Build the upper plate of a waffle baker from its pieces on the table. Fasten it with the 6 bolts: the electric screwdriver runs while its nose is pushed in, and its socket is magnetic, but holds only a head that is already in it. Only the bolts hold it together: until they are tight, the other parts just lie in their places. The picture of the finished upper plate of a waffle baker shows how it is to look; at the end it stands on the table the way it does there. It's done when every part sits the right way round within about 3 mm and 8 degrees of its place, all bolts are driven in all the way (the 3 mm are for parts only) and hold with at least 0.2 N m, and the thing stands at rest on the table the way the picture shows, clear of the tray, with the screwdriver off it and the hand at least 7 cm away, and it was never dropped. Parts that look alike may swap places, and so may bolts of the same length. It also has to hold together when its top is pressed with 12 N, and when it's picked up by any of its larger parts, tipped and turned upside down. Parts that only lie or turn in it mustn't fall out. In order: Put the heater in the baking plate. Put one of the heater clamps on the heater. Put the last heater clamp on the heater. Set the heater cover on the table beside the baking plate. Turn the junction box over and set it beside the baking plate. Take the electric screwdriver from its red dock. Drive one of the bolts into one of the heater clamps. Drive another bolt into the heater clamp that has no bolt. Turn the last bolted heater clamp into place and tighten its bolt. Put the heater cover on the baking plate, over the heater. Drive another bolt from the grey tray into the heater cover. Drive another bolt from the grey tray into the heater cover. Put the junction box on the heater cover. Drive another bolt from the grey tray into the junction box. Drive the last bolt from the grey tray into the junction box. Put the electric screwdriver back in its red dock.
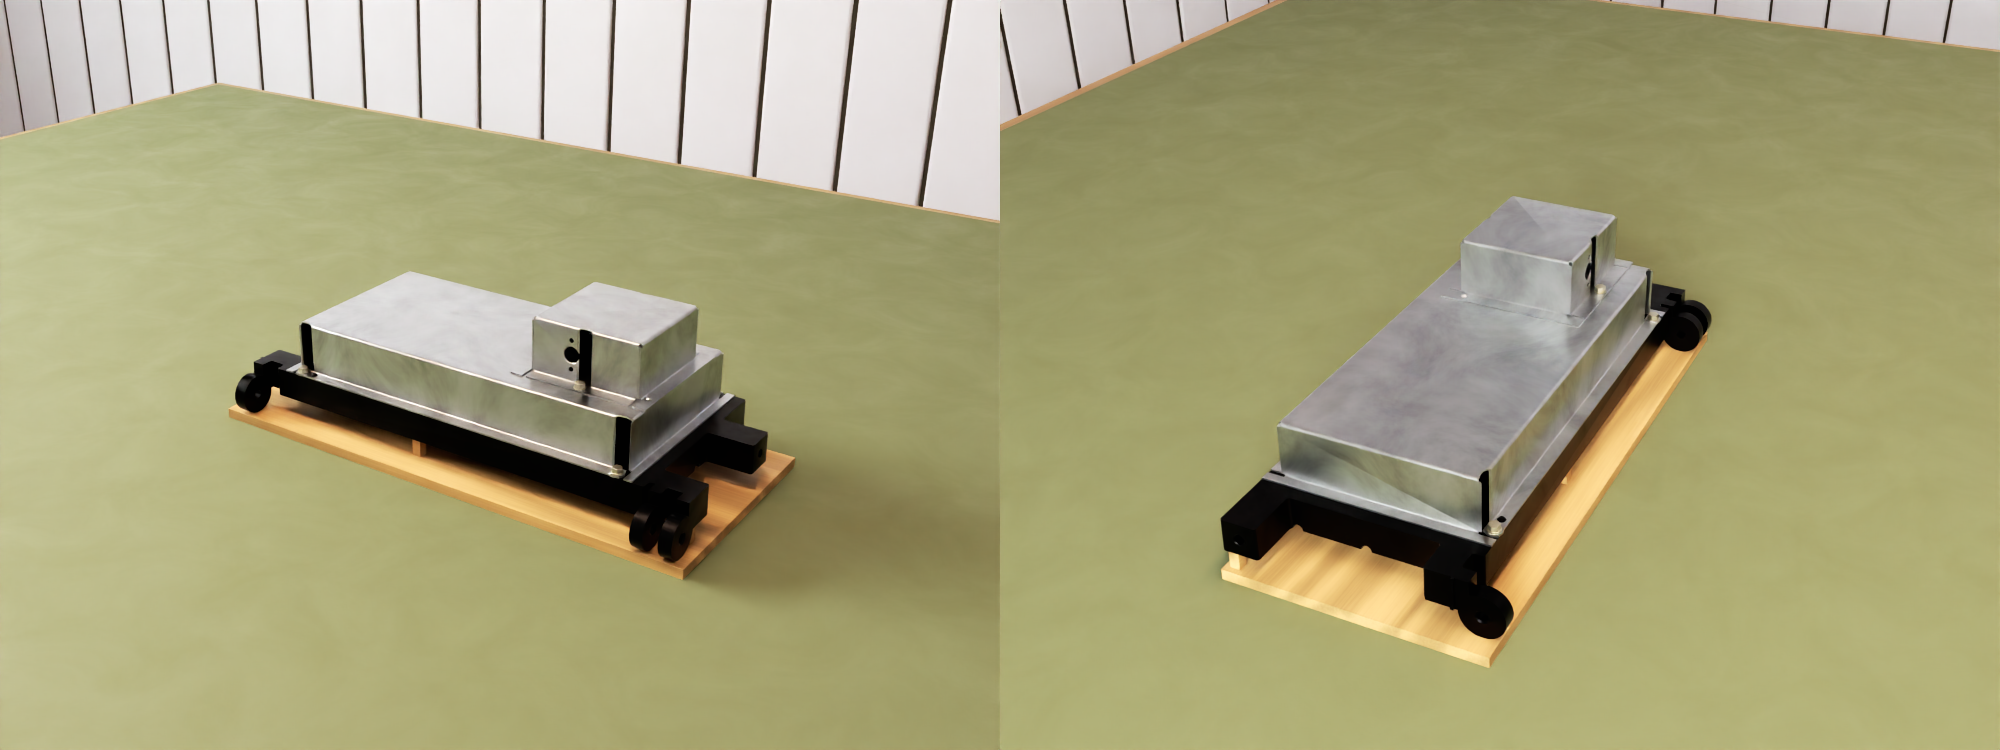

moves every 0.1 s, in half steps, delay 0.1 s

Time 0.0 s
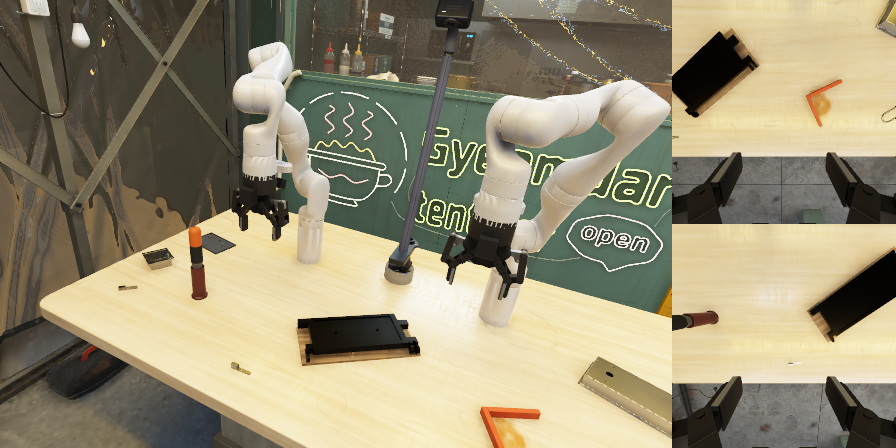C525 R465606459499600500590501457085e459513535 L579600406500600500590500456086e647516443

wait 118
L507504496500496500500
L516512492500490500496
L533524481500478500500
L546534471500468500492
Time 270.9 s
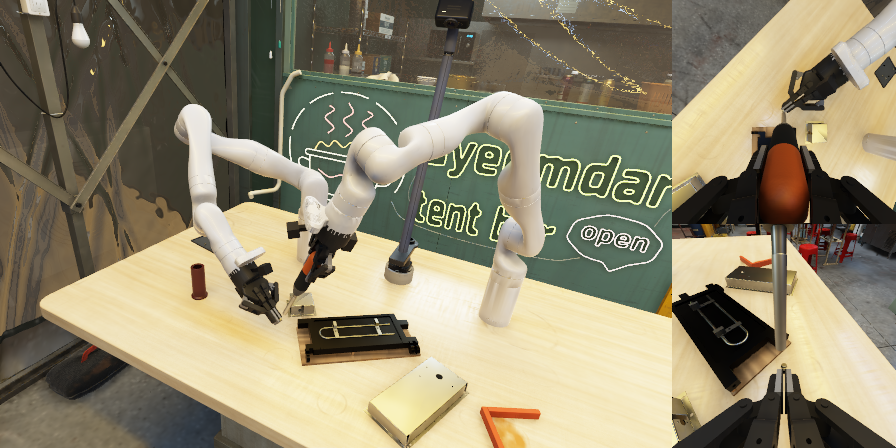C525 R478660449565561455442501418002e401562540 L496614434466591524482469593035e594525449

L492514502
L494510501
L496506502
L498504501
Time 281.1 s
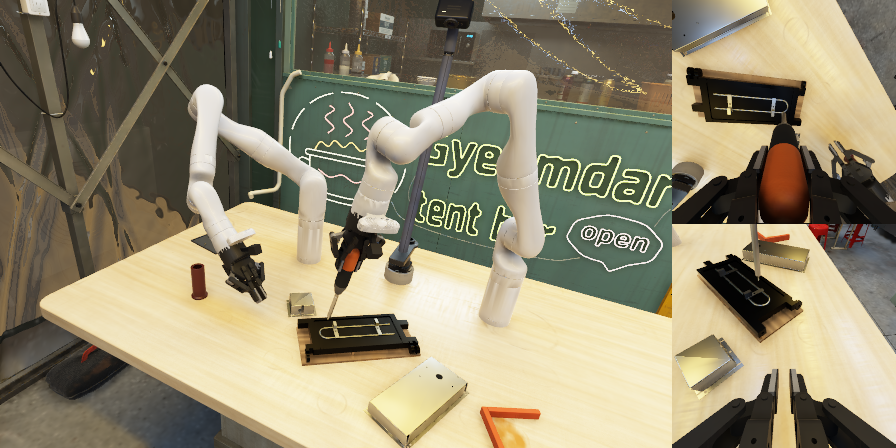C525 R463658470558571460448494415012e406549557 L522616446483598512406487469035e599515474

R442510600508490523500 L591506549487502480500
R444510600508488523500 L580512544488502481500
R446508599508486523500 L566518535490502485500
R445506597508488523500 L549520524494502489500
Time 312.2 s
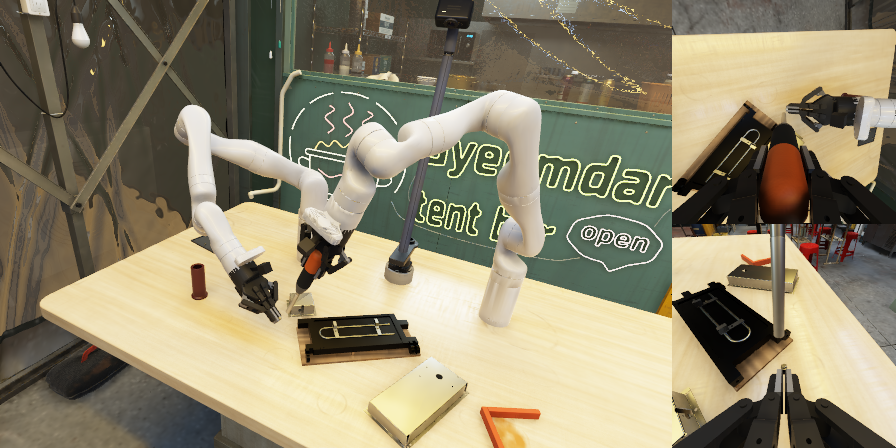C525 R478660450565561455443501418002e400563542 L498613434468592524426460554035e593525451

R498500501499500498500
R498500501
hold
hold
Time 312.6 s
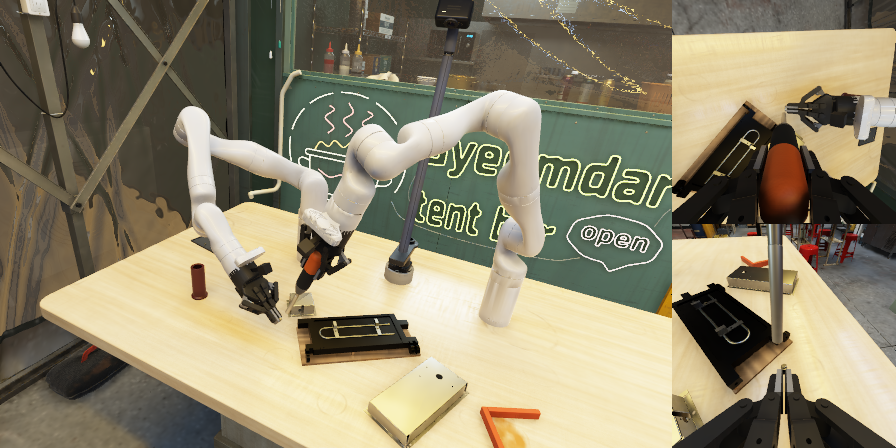C525 R478660450566560455443501418002e399564542 L498613434468592524426460554035e593525451

hold
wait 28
L496500500
L491504500
L488510499
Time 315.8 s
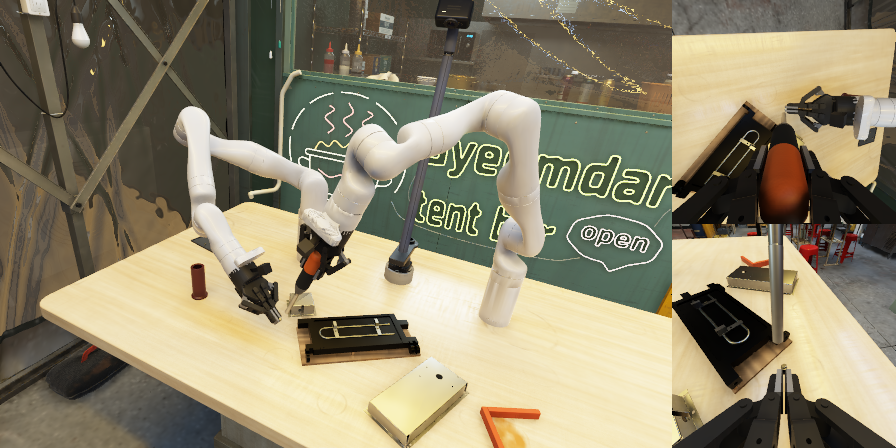C525 R478660450566560455443501418002e399564542 L497613434468592524426460554035e593525451

L488512499
L487510500
L488510504
L492510502
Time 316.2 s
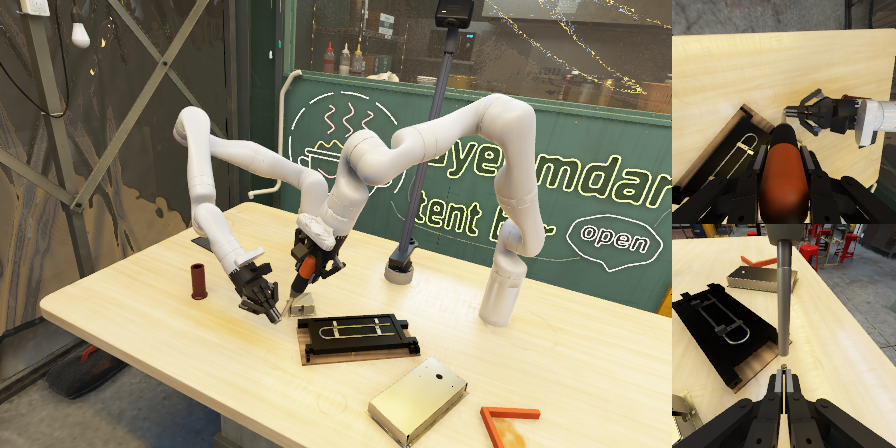C525 R478660449566561455443501418002e399564542 L495616434468592524426460554035e590527450

L496508500
R500498500 L498502501
L499500503
hold
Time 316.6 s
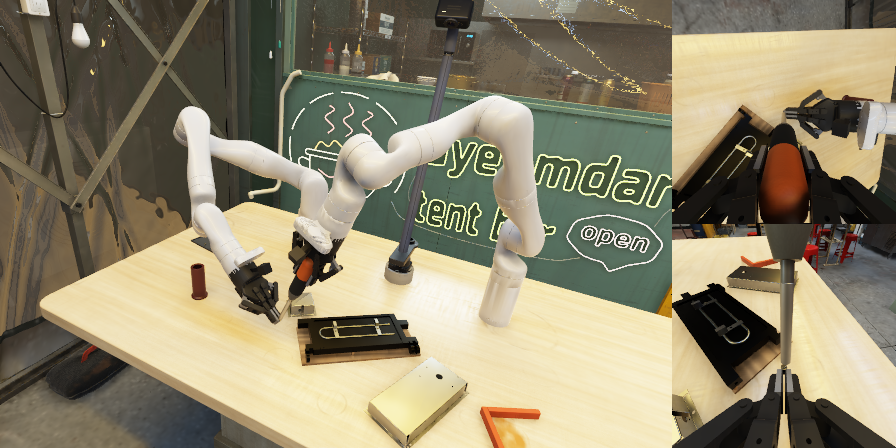C525 R478660449566560455443501418002e399564542 L494618435468592524426460554035e589528450

hold
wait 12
L498500501
hold
L498502501
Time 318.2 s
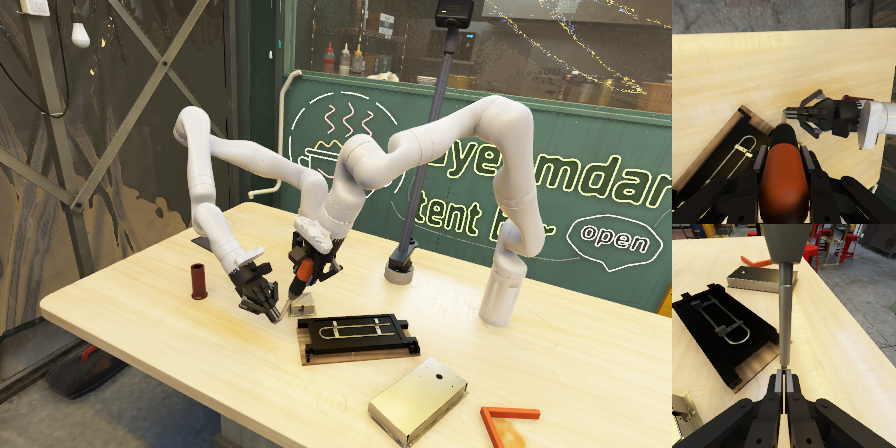C525 R478660450566560455443501418002e399564542 L494618435468592524426460554035e589528450

L500502500
L500504500
hold
L500502500
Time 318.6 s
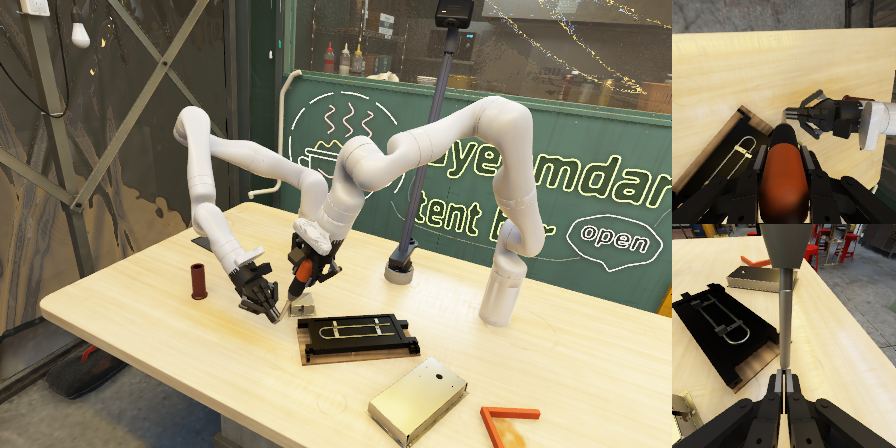C525 R478660450565561455443501418002e400564542 L494619435468592524426460554035e589528450

hold
hold
L501502502
hold
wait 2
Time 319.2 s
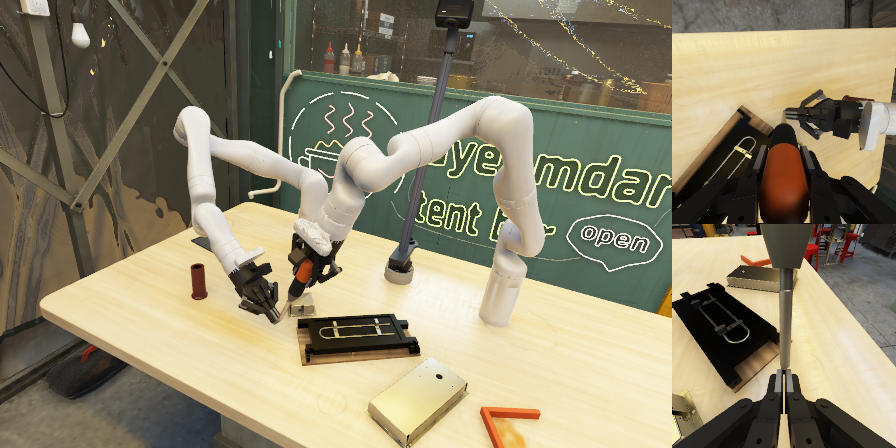C525 R478660450565561455443501418002e400564542 L494619435468592524426460554035e589528450

hold
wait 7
L498502501504494498500
L498500501505486497500
R500498500 L498500501508476494500
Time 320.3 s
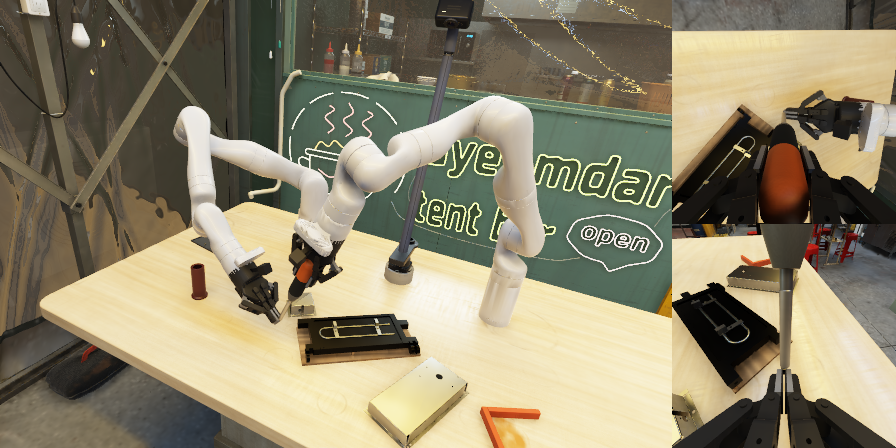C525 R478660450565561455443501418002e400564542 L494619435468592524425460553035e589528450

L498500501511468492500
L498500501517458489500
L499498498519452488500
L498498501518450486500
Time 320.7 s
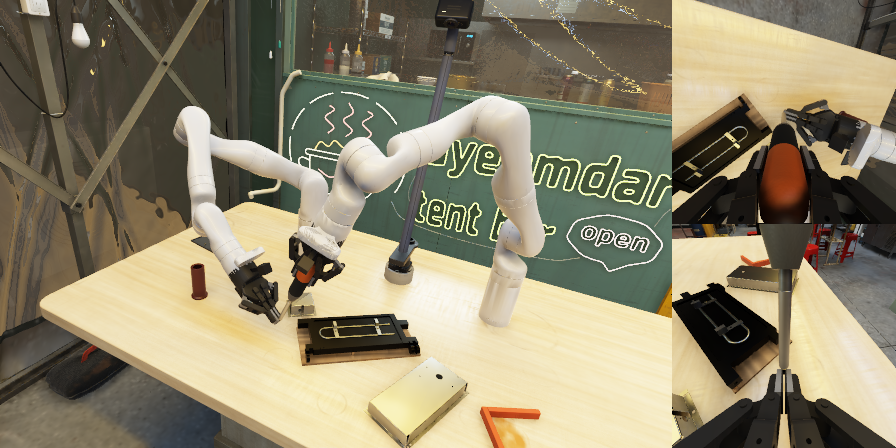C525 R478660450565561455443501418002e400563542 L494619435468591525411462526035e588528451

L498498501518448486500
L500500500518448486500
L499500498519448488500
L500500500518450486500
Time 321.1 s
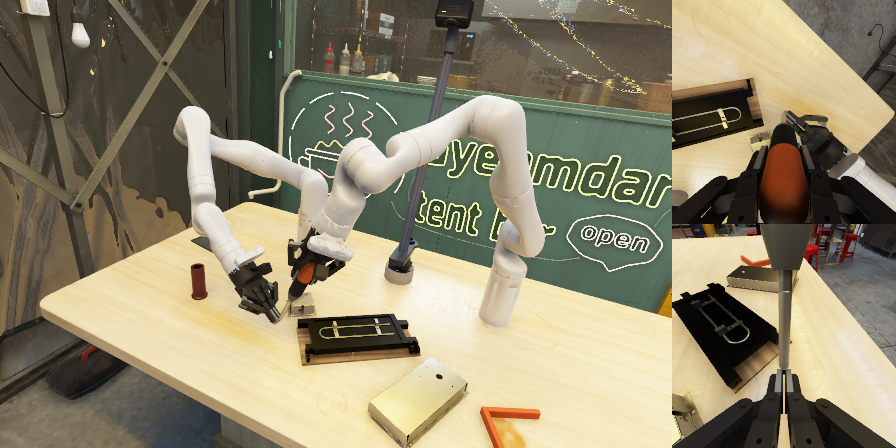C525 R478660450565561455443501418002e400563542 L495620435468591525405469491035e587528454

L500498500518450486500
L499496498518450486500
L499498498519448488500
L499498498518448486500
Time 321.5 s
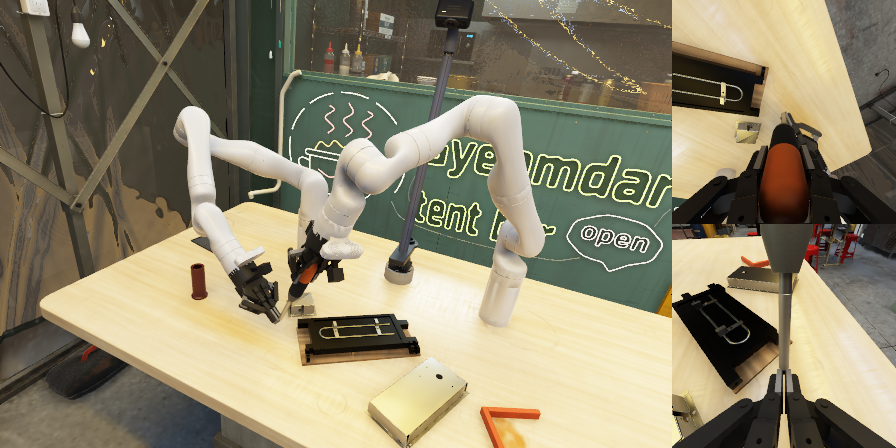C525 R478660449566561455443501418002e400564542 L495620435467591525416484449035e585527456

L499498498516450487500
L499498498514456488500
L501500497513462491500
L501500497511472494500
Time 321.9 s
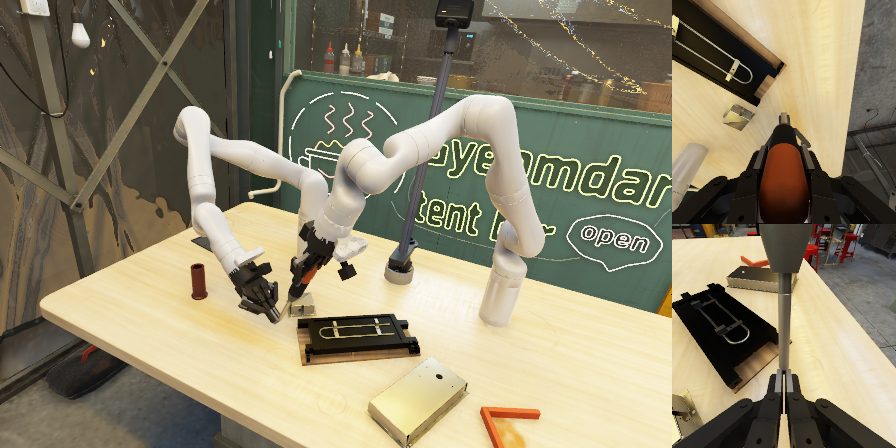C525 R478660449565561455443501418002e400564542 L495620435467591525435497424035e584527459

L502500499507480496500
L500498500
hold
hold
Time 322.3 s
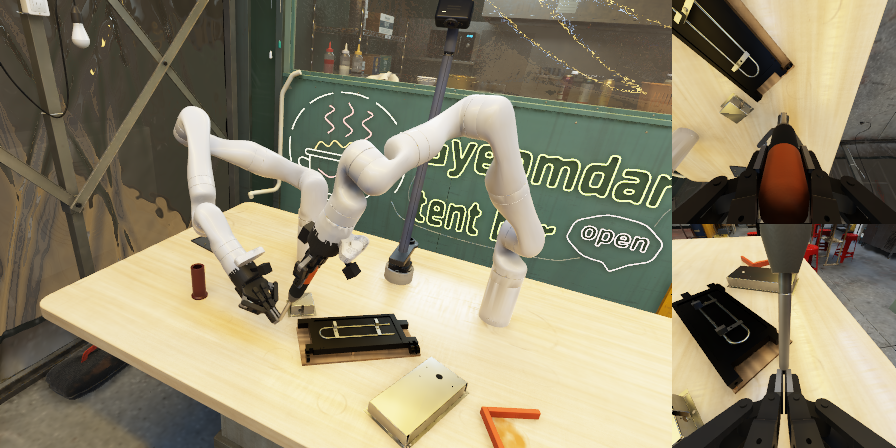C525 R478660450565561455443501418002e399564542 L496620435467591525447504415035e584527459

hold
hold
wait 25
R500500500500500500514
R500500500500500500506
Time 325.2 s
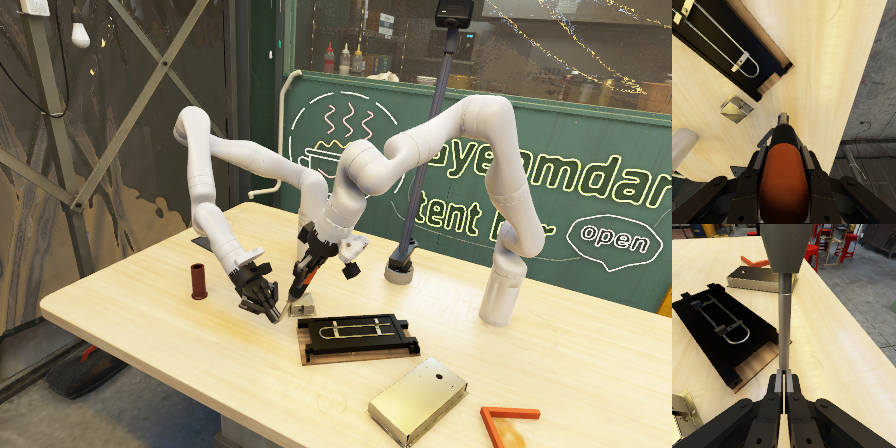C525 R478660450565561455443501418002e400564542 L496620435467591525447504415035e583527459

hold
hold
hold
L502496499
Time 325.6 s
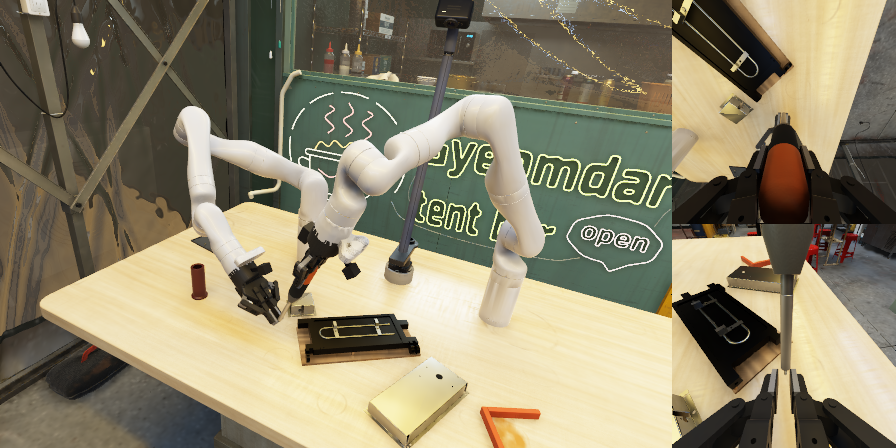C525 R478660450565561455443501418012e400564542 L496620435467591525447504415035e584527459

L503492496
L505484497
L510478497499500498500
R496496502 L520478508495500494500
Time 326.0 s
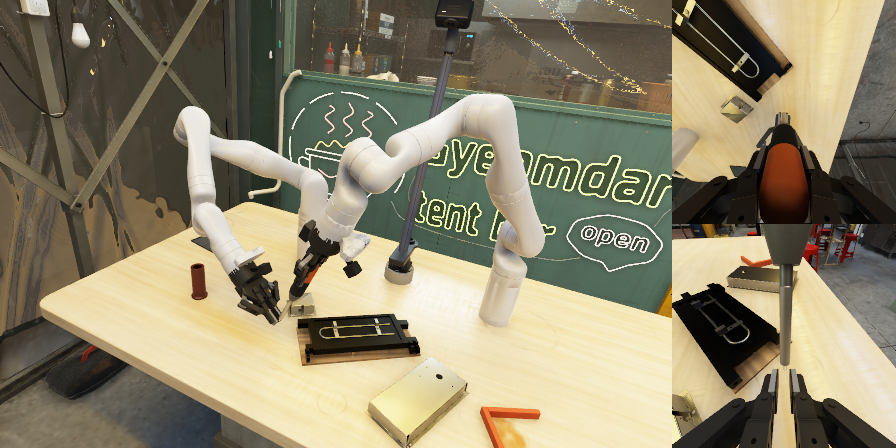C525 R478660450565561455443501418012e400564542 L496619435467591525447504415035e584527459

R492492506 L532484522491500487500
R484486508 L546492541484500479500
R485486510 L563502555478498471500
R485488510 L568510561476498467500
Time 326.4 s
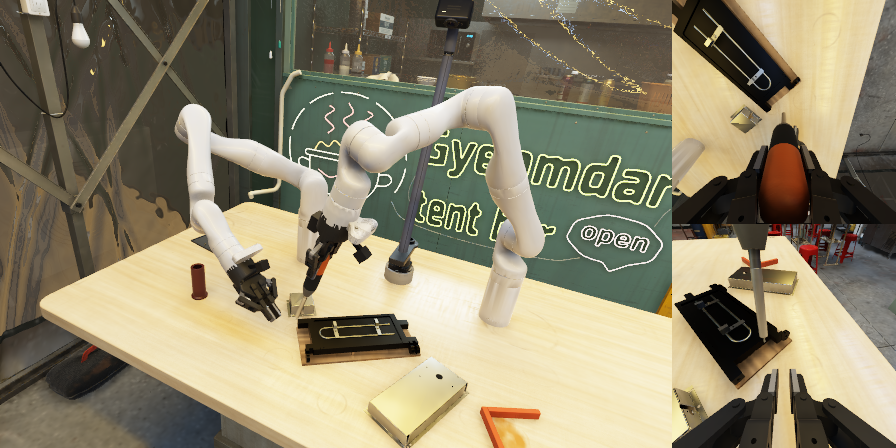C525 R476659451565561455443501418012e400562544 L503616439475595518448503415035e586523466

R489490508 L566518556479500468500
R493492504 L553524540483500475500
L537526528489500483500
L520522517494500489500
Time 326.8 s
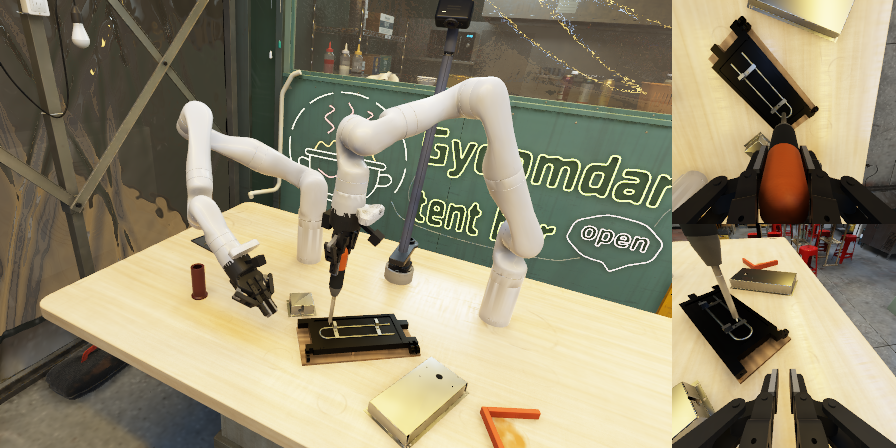C525 R474656452565561455443501418012e400560547 L516620450496600502449500414035e587520480

L508518507
L501510502
hold
hold
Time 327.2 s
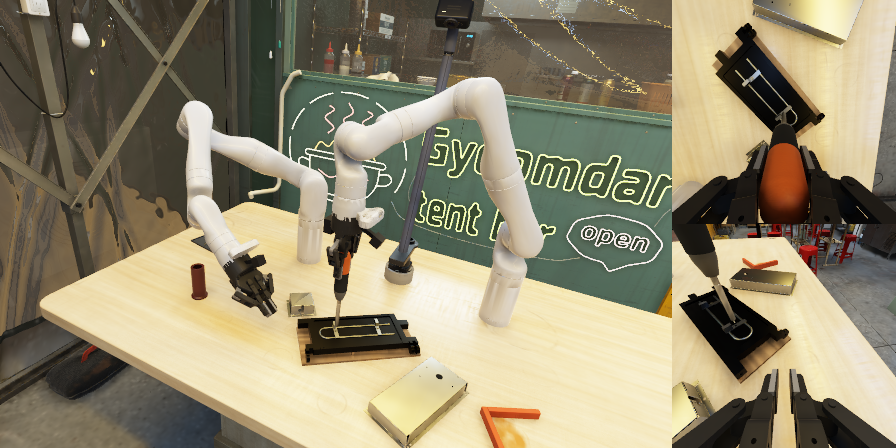C525 R474656452565561455443501418012e400560547 L518623452500600501449501414035e586520482

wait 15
L500500500
L499502503
L499502503
L499504503
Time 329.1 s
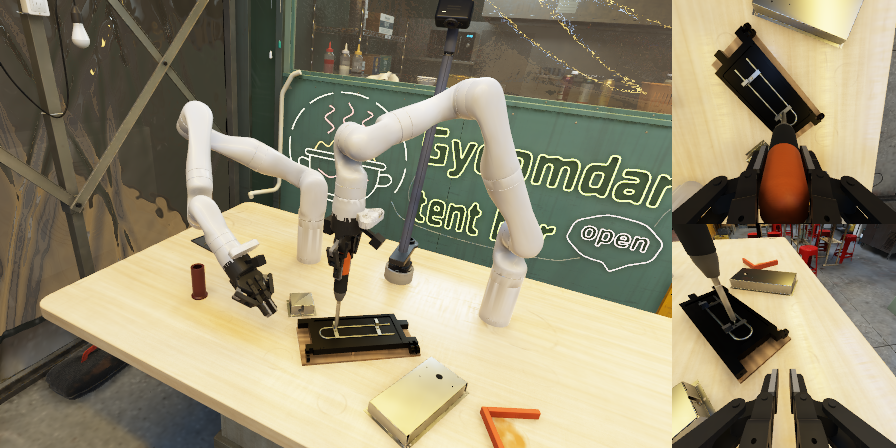C525 R474656452565561455443501418012e400560547 L518624452500600501449501414035e585520482

hold
L501504502
hold
hold
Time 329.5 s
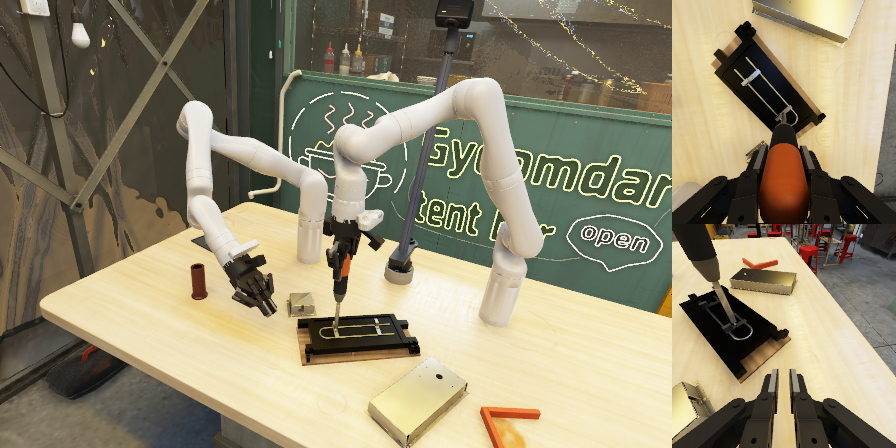C525 R474656452565561455443501418012e400560547 L518625452500600501449501414035e585521482

hold
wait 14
L498500501
L498502501
L501504502
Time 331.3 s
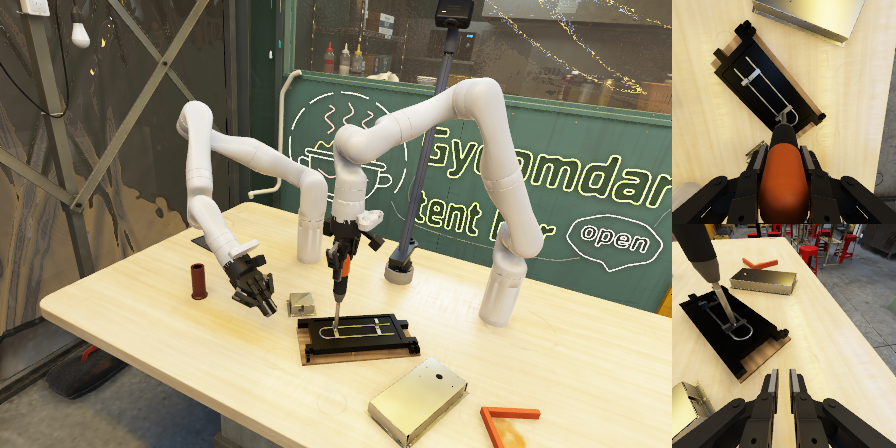C525 R474656452565561455443501418012e400560547 L518625453500600501449501414035e585521482

L501502502
L501504502
L498506501
L500508500
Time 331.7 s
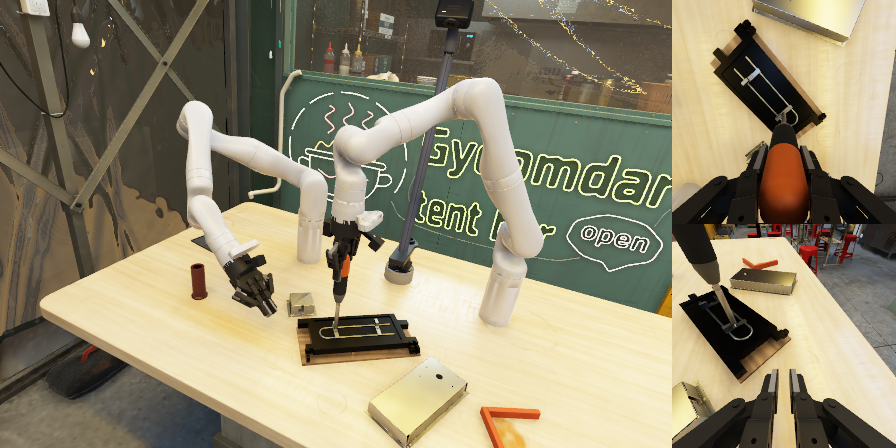C525 R474656452565561455443501418012e400560547 L518626453500600500449500414035e585521483

L500510500
L500510500
L500512500
hold
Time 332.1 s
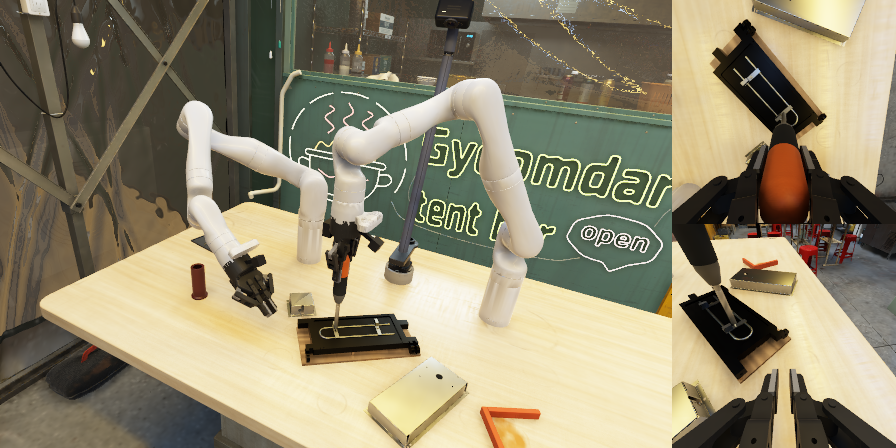C525 R474656452565561455443501418012e400560547 L517626453500600500449500414035e584521482

L500500500500500500500
hold
hold
hold
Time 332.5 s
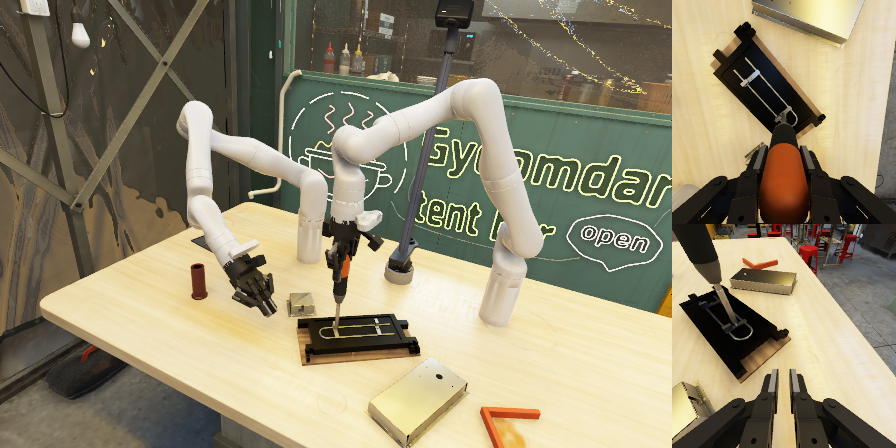C525 R474656452565561455443501418012e400560547 L518626452501600500449500414035e584521483

L499504503
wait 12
L499506503
hold
L501506502
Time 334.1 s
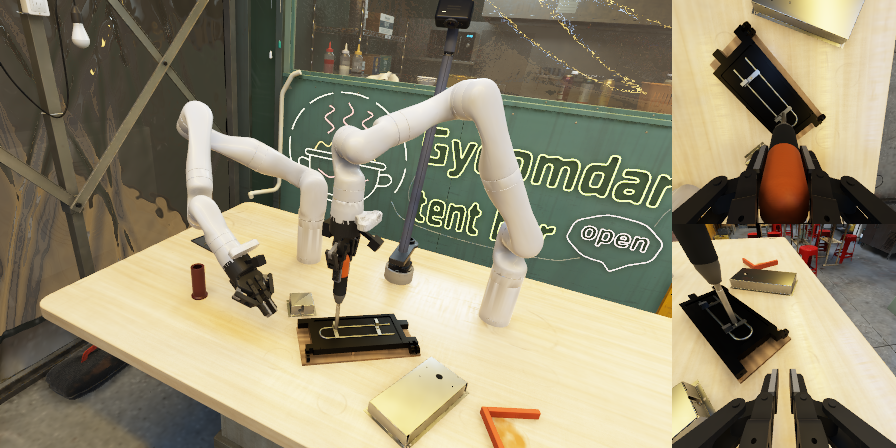C525 R474656452565561455443501418012e400560547 L518626452501600500449500414035e584521483

L502506504
hold
L501506506
hold
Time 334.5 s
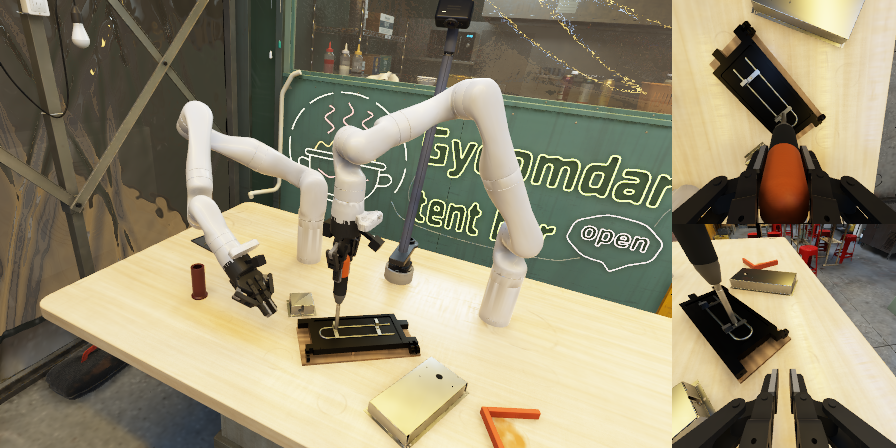C525 R474656452565561455443501418012e400560547 L518626453500600499449500414035e585521483

L498504505
hold
hold
L498496496
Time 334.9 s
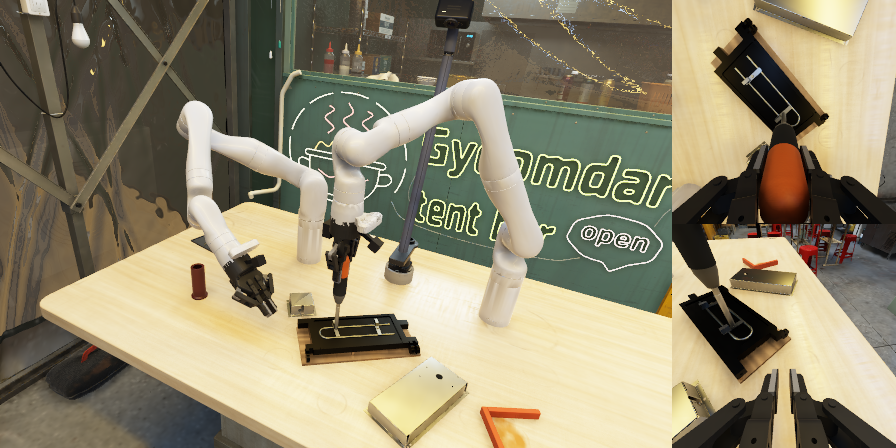C525 R474656452565561455443501418012e400560547 L518627453500600501449501414035e584521483

hold
hold
L501498497498500501500
hold
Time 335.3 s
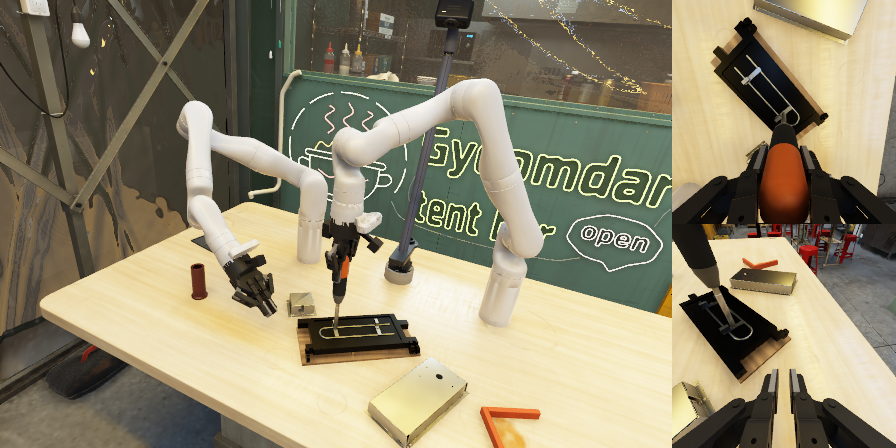C525 R474656452565561455443501418012e400560547 L517627453500600501449501414035e584521482

L501498497
hold
hold
hold
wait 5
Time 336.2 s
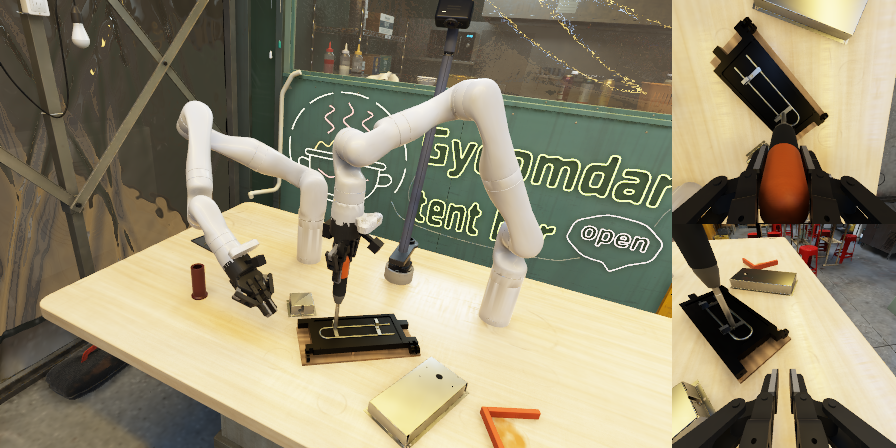C525 R474656452565561455443501418012e400560547 L517627453500600502449501414035e584521482

hold
hold
hold
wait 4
L500500500
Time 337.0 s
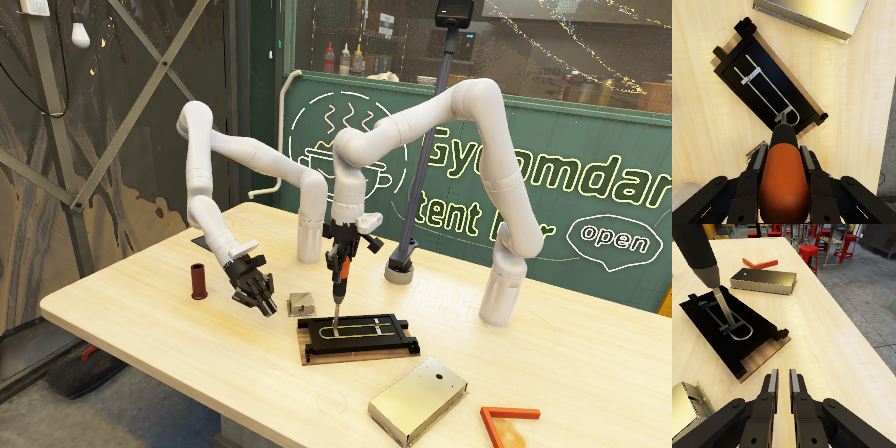C525 R474656452565561455443501418012e400560547 L517627453500600502449501414035e584521482

hold
L500502500
L499502498
L501504497
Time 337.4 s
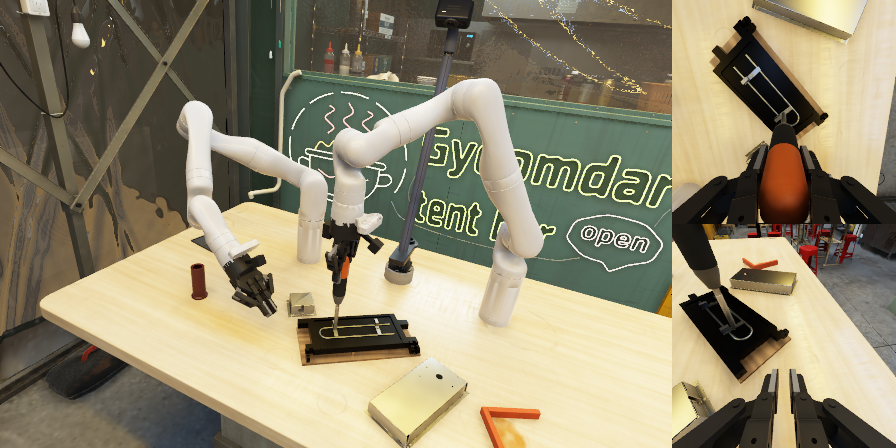C525 R474656452565561455443501418012e400560547 L517627453500600501449501414035e584521482

L502504499
L502506499
hold
hold
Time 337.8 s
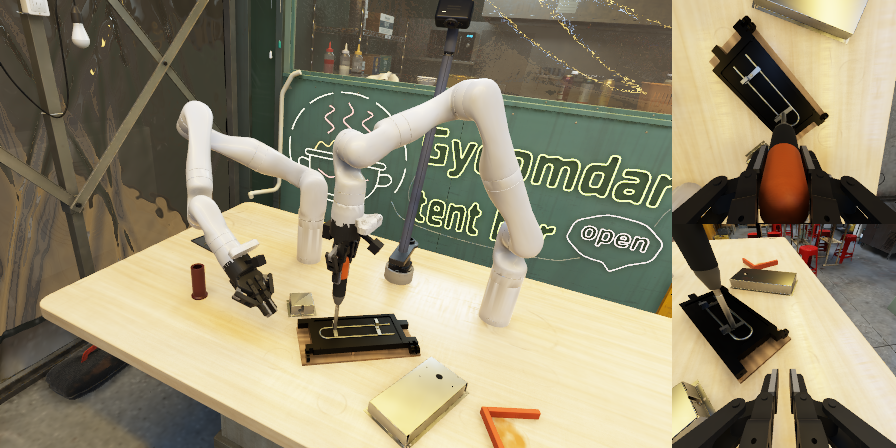C525 R474656452565561455443501418012e400560547 L517627453499600502449501414035e584521482

hold
hold
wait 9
L501504497
L502506495
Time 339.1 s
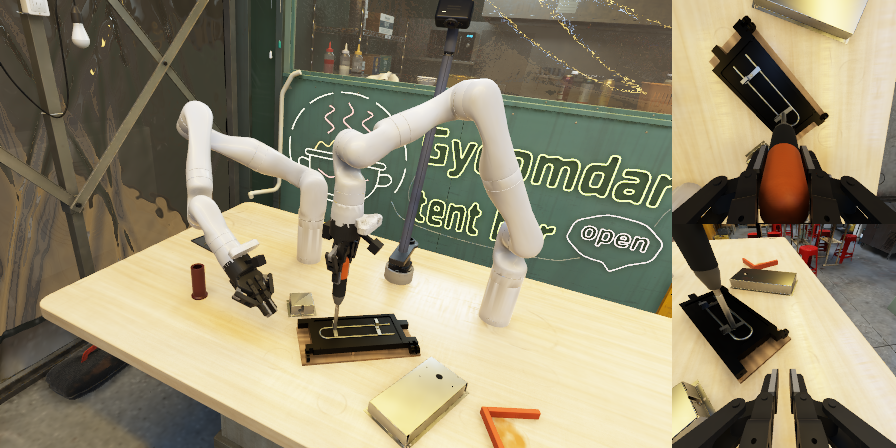C525 R474656452565561455443501418012e400560547 L517627453499600502449501414035e584521482

hold
L504506495
hold
L506504499
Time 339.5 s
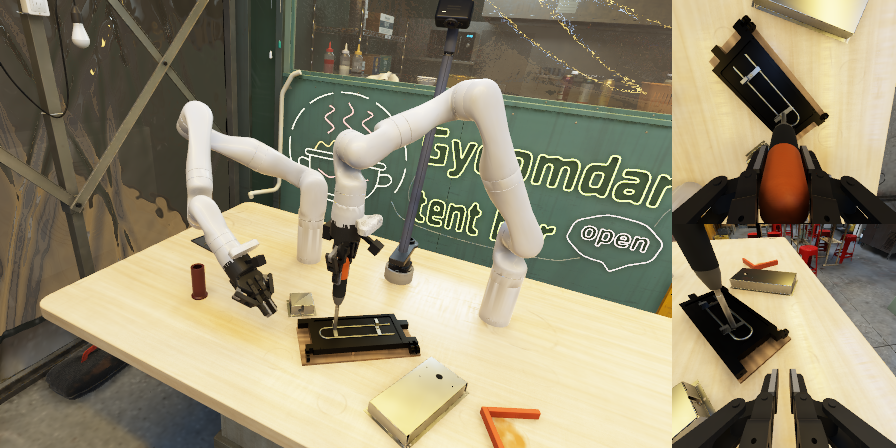C525 R474656452565561455443501418012e400560547 L518628453499600502449501414035e584521482

hold
L503506501
L501506502
L500506500
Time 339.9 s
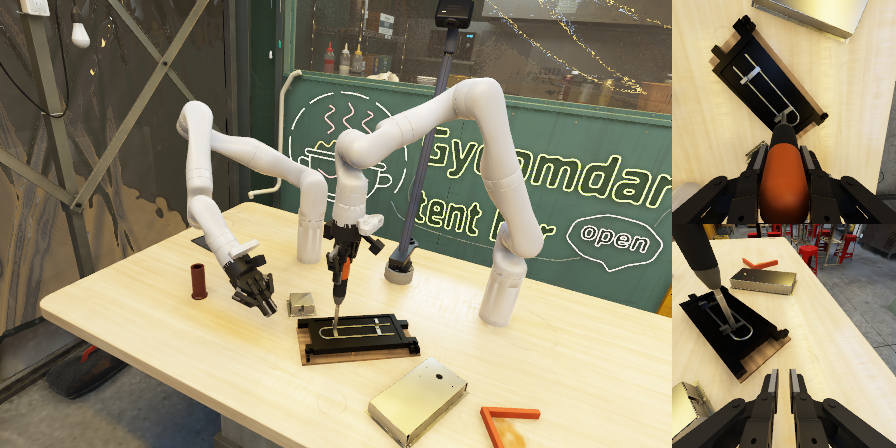C525 R474656452565561455443501418012e400560547 L518628453499600502449501414035e585521482

L499506498
L498506496
L500506496
L502506495
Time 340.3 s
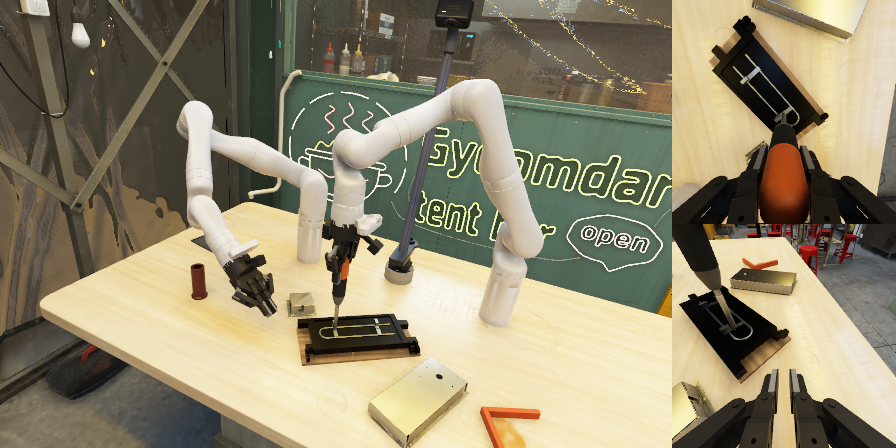C525 R474656452565561455443501418012e400560547 L517628453500600502449501414035e584521482

L503506494
L504506495
L505504497
L506506499
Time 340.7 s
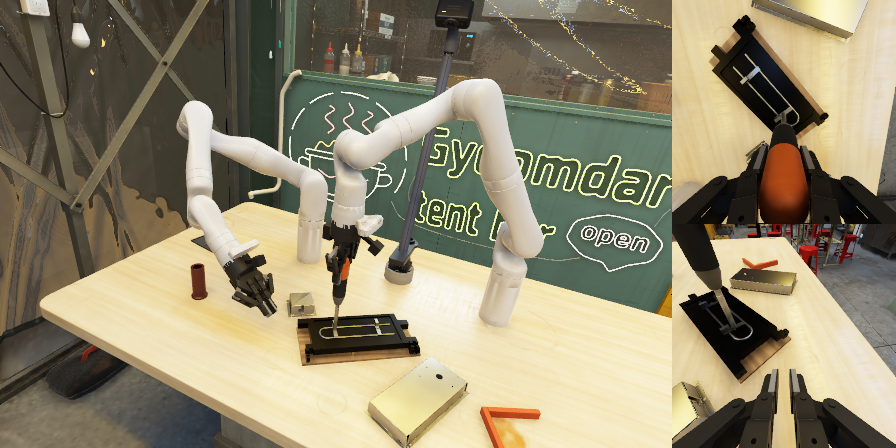C525 R474656452565561455443501418012e400560547 L518628453499600503449502414035e584521481

L504506500
hold
L502504499
hold
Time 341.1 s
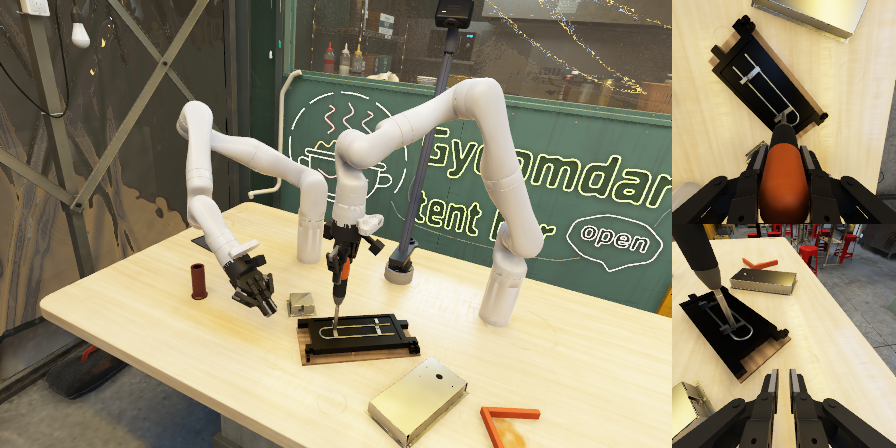C525 R474656452565561455443501418012e400560547 L518628453498600502449501414035e585521482

L499506498
hold
L501506497
hold
hold
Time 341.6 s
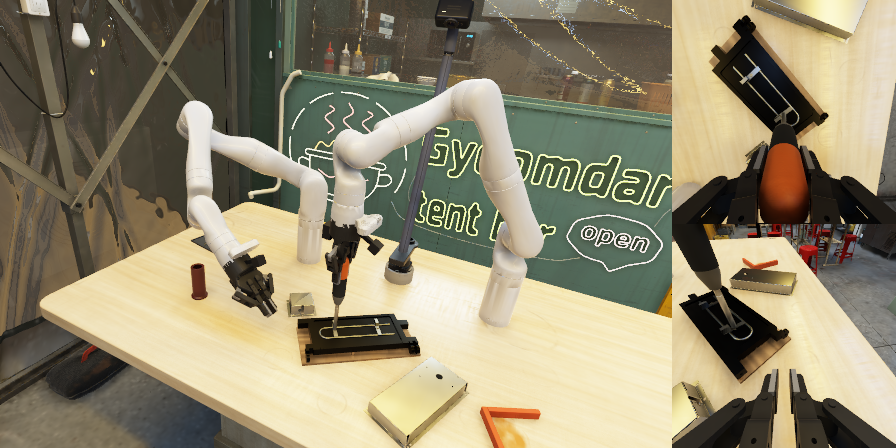C525 R474656452565561455443501418012e400560547 L517628453499600502449501414035e584521482

hold
hold
L504504498
hold
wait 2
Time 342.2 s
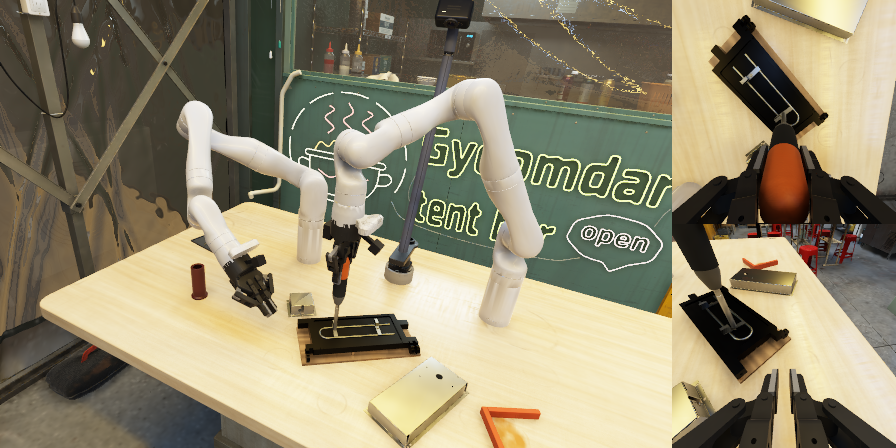C525 R474656452565561455443501418012e400560547 L518627453499600502449501414035e585521482

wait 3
L504506498
L504512498
L506514499
L506514499
L506516499
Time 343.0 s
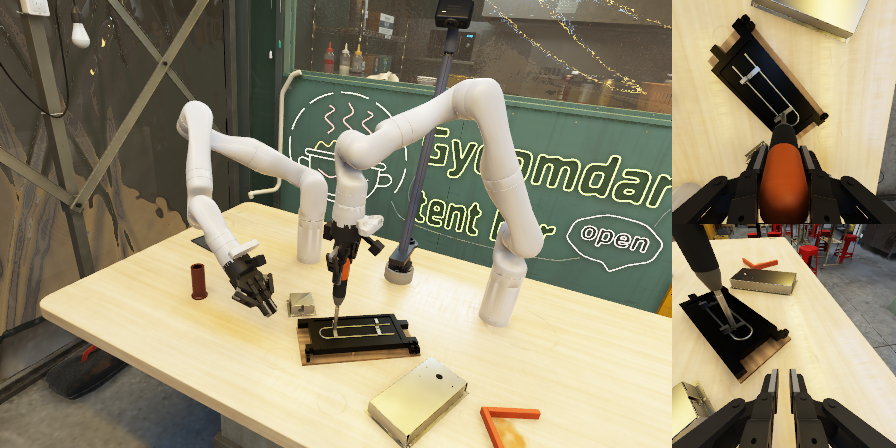C525 R474656452565561455443501418012e400560547 L518628453498600502449501414035e585521482

L506516499
L506518499
L506520499
L506522499
